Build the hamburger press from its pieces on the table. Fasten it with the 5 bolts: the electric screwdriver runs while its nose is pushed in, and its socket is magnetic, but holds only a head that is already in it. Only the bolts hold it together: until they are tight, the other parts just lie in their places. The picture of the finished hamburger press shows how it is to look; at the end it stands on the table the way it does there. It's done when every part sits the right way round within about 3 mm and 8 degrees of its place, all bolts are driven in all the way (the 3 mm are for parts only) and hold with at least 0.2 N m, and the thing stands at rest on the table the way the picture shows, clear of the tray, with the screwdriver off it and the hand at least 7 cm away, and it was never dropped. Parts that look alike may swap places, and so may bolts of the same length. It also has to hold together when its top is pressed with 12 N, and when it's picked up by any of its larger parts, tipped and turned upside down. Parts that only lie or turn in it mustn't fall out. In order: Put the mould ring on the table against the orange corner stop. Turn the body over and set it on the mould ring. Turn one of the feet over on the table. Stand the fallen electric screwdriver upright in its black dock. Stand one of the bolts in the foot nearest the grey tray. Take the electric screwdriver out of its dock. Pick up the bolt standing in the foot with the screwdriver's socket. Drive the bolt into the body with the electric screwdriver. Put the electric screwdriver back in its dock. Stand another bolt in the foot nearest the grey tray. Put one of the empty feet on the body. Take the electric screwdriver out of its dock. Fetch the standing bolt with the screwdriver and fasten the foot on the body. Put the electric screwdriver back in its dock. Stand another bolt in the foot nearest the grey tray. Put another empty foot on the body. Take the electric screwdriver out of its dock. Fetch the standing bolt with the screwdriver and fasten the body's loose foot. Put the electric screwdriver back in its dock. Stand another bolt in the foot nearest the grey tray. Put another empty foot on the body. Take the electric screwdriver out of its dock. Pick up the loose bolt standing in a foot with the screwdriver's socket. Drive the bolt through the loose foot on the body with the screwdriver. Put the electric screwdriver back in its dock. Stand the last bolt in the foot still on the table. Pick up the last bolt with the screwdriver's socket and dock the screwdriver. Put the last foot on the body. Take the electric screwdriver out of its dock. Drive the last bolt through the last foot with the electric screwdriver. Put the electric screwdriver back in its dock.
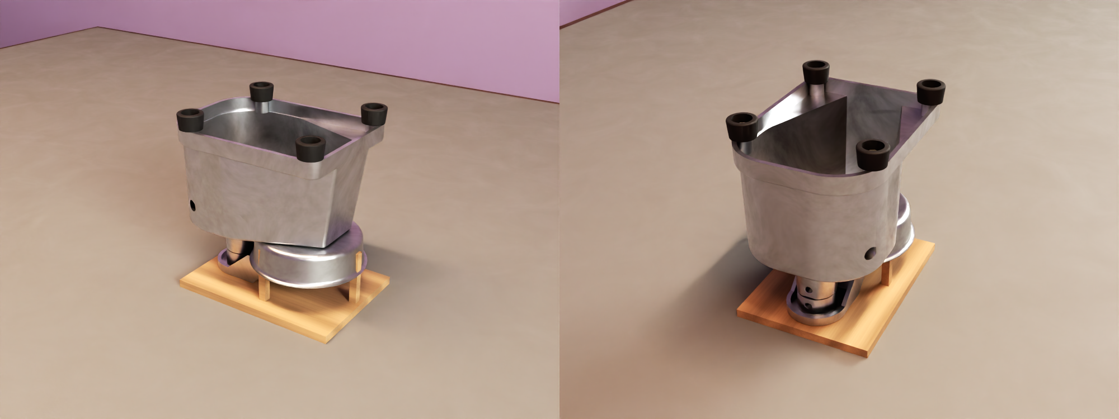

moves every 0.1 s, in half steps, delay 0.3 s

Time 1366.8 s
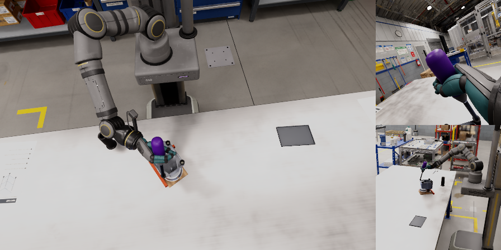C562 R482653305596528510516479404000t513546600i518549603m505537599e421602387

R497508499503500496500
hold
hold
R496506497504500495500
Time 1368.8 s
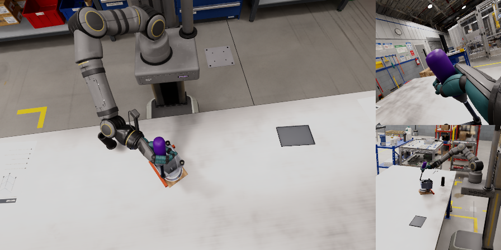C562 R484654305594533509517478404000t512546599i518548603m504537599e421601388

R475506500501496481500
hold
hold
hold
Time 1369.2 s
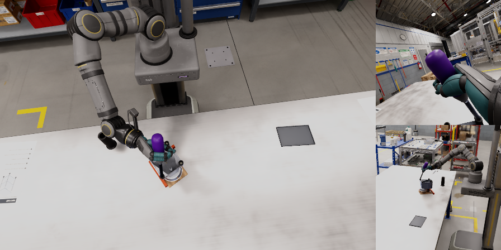C562 R481654307596527508516471406000t512546599i518548603m504537599e418604388

Rm500500502
hold
R498508496504500495500
R488506495507498487500
R477504492509496479500
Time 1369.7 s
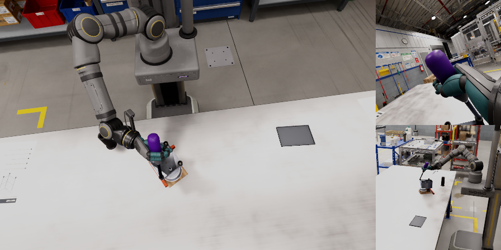C562 R480654307597523509516469406000t512546599i518547602m504537599e417606388

R473502487513496475500
R476500486515496478500
R494502485516498491500
R511504487516500505500
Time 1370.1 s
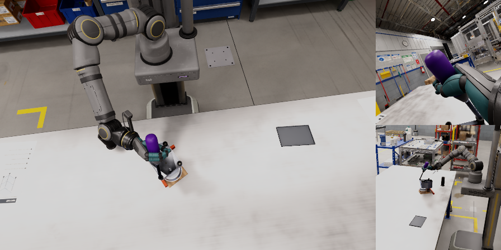C562 R478653307598518510515470406000t512546599i518547602m504537599e417607387

R526508493510502515500
R532512501505502522500
R535518506498504526500
R538522511493504529500
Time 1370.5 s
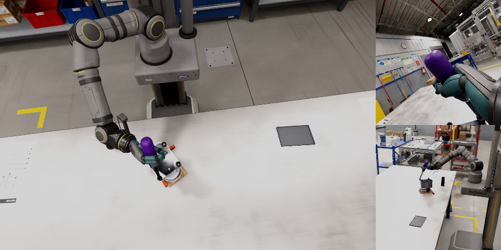C562 R477652305598514511515475404000t512546599i518547602m504537599e417609386

R535524515489504526500
R527526517484502520500
R506522515485500506500
R488516511488496491500t507526482
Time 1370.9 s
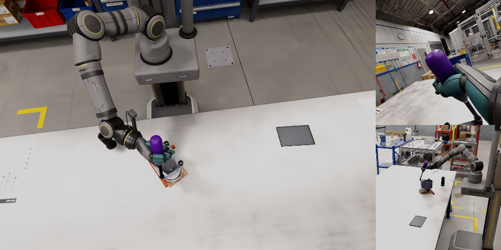C562 R482654306595529508516474405000t512546599i518547602m504537600e419603388

R470510507494494476500
R462506502500494470500
R470506500502496474500
R483506498
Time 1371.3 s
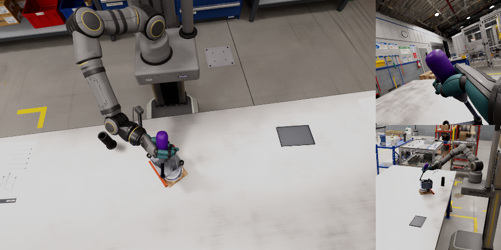C562 R484656309594534505517466407000t513546599i518547602m504537600e419602389

R495506498
hold
hold
R501508497505498497500
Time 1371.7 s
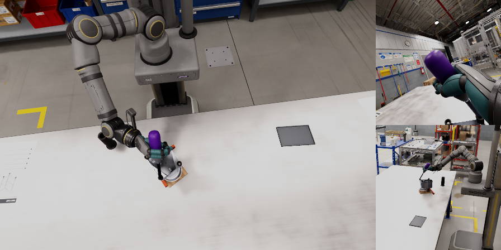C562 R479655309597523507515463409000t513546599i518547602m504537600e416607389

hold
hold
hold
hold
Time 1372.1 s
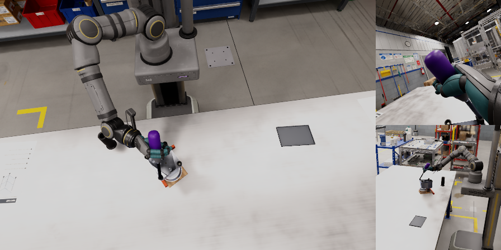C562 R479655309597523507515462409000t513546599i518547602m504537600e415608388

R500506500
R499504503503500496500
R500504504500500496500
R499502507498500496500
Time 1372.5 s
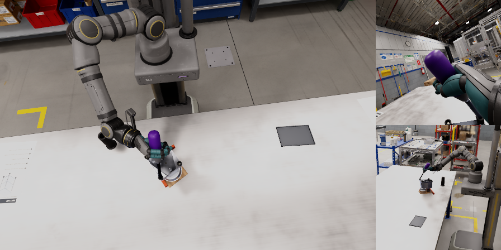C562 R479655309597523507516462409000t513546599i518547602m504537600e416608388

R499502507
R498500505499498498500
R497498504
R497498504499500498500
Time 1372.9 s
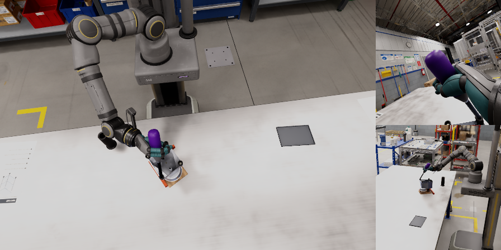C562 R479655310597522506515460409000t513546599i518547602m504537600e415608389

R497494504502500499500
R498492501504500500500m500501502
R499484494512500501500
R500476487516500500500
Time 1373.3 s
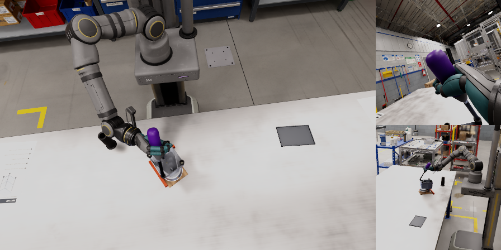C562 R479654311597522507515459410000t513546599i518547602m504537600e414608390

R500478487514502501500
R500484491
hold
R500496500501500502500
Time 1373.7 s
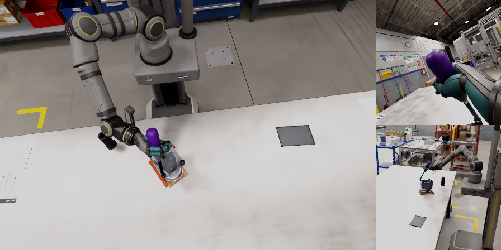C562 R479652310598521508515464408000t513546599i518547602m504537600e415606390

R500498500501500502500
hold
hold
hold
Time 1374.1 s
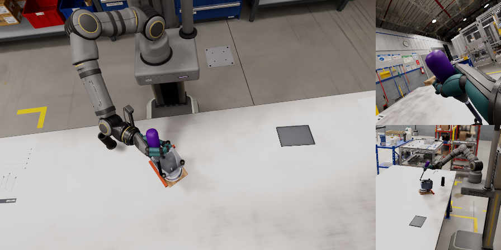C562 R479651310597521508515467407000t513546599i518547602m504537600e416604390

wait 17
Rt507526481
hold
hold
hold
hold
hold
hold
hold
hold
hold
hold
hold
hold
hold
Ri499481490
hold
hold
hold
Rt508526482
hold
hold
hold
hold
hold
hold
hold
hold
Rm500502503
Ri499480489
hold
Ri499480489
Ri498481490m500501502
hold
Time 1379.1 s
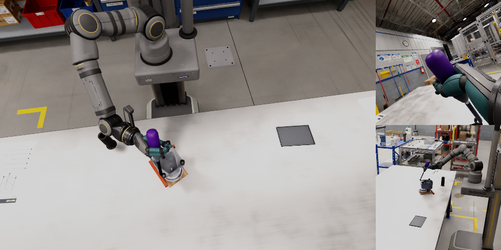C562 R479651310597521508515468407000t513546599i518548602m504537600e416604390

hold
hold
hold
hold
hold
hold
hold
hold
hold
hold
hold
hold
hold
hold
hold
hold
hold
hold
hold
hold
Rt507525482
hold
hold
hold
hold
hold
hold
hold
hold
hold
hold
hold
hold
Rt507525483
hold
Rm500501501
hold
hold
hold
Ri499480489
hold
hold
Rm500501502
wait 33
Rt507524484
hold
hold
R499496498503500501500t506522486i499481490m500502503
R501482488513500502500t505516491i499485493m500504504
R506468477522498504500t505512495i499489495m500506505
R507454462534498504500t504509497i499491496m500508505
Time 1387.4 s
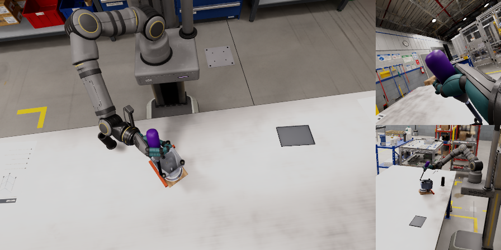C562 R479651310597521508515468407000t513547599i518548602m504537600e416604390

R506448456537500505500t504506498i499491497
R496444468530502504500t503506498i499492497
R482446492t503505499i499493497
R452454521510506501500t503504500i499493498
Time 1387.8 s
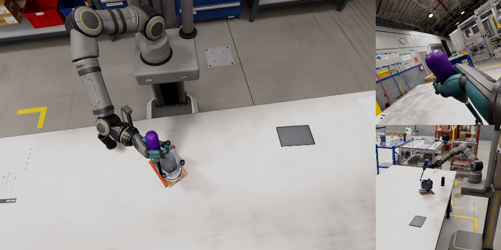C562 R480647307597521511516477404000t514545600i518549603m504538601e419601390

R425464543505510502500t503503500i499494498m500503502
R404476554507512501500
R393486555506512499500i500495498m500501500
R393494555508512498500t502506498i500495499
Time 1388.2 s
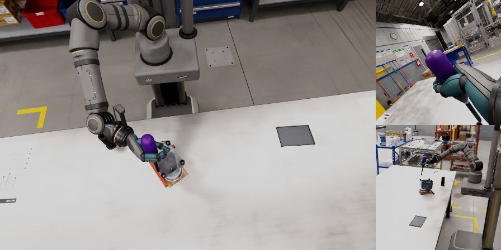C562 R478639304597521513515490402000t513544601i518550603m504541603e423595391

R393502555508512498500i500496499m500499499
R396506556509512500500t501506498
R396508556507512501500
R395510554507512501500
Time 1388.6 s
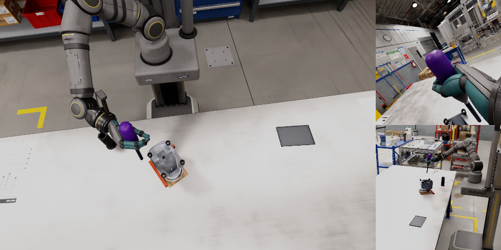C562 R462636312598520506508494400000t514541602i517550603m504543604e420588401

R393510555507512501500
R393512555508512498500i500496499
R396516556506510499500
R399522557506510499500t500506498
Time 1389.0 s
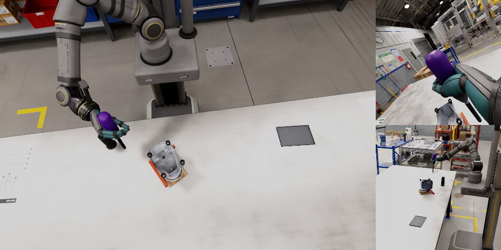C562 R446637321598520500500499400000t514541602i517551604m504543604e418586408

R402530555506510499500
R411536550506508499500
R424540541504506500500
R445542529
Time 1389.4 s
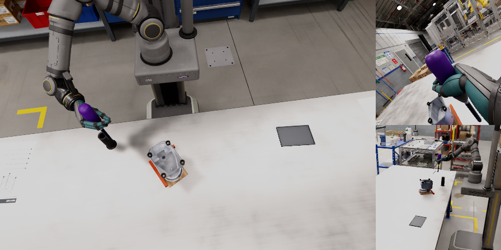C562 R429640330598519494494502400000t514541602i518551604m504543604e416586413

R467540518i500497499
R485528510m500499499
hold
R498504501
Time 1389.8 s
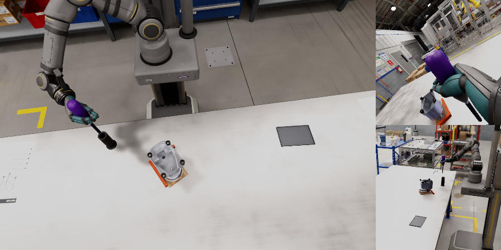C562 R416646337598518491490505401000t514541602i518551604m504543604e411590416

R500500500501500502500
hold
hold
Rt500506498
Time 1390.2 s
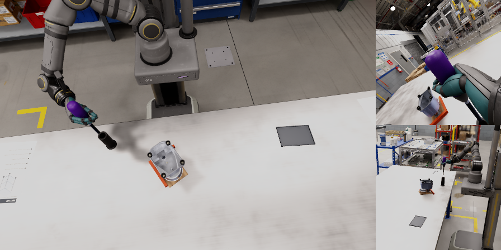C562 R414650338598518491490505401000t514541602i518551603m504543603e409592416

hold
Rm500498499
hold
Ri500497500
hold
hold
hold
Ri499496499
hold
hold
hold
Rt499506498
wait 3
Ri500497499
hold
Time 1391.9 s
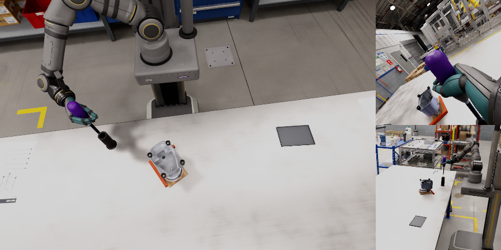C562 R414650338598518491490506401000t513541602i518552604m504542603e409592416

hold
Rm500498499
Ri500497500
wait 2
R502502499
R502514499
R502530499500500500500
R502546499
R502558499
R502566499
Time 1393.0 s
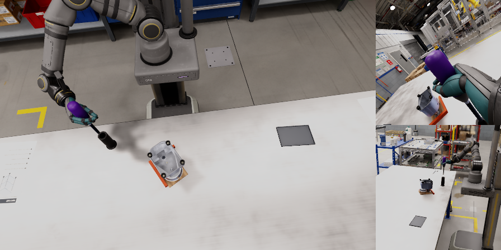C562 R414650338598518491490506401000t513541602i518552605m504542603e409592415

R502570499
R503570501501500502500
R503568501
R503562501
